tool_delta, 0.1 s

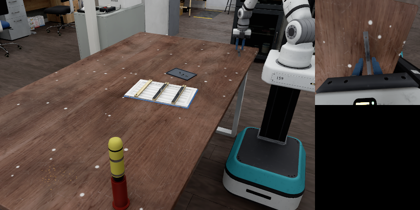R 552 570 1729, 0 100 0, 97 0 -23, 26. Base. Camera 603, 0 51 86, 100 0 0

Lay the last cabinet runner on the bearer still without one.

R500500513500500500500 B500500500
